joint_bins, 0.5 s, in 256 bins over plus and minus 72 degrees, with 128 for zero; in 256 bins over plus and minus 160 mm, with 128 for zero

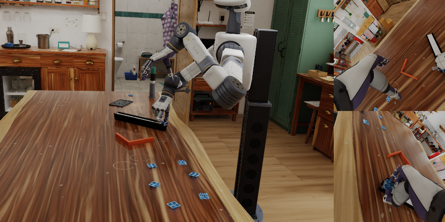R joints 48 9 -80 107 34 -69 26, 368 156 38, -1 0 -100, 41 91 0, 13, tips 17 27 107, 17 66 107, 6 44 65, -10 43 58, -22 41 53. L joints 5 72 29 139 77 -99 38, 381 356 306, 0 0 -100, -100 0 0, 96, tips 15 12 123, 21 -106 124, 4 -106 125, -13 -107 122, -28 -104 102. Torso joints 662. Base. Camera 229 1787 574, 7 -96 -28, -99 -9 5

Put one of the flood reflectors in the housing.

128 128 128 127 128 129 128 0 128 128 128 128 128 128 128 128 128 128 128 128 128 128 128 128 128 128 128 128 128 128 255 128 128 128 128 128 128 128 128 128 128 128 128 128 128 128 128 128 128 128
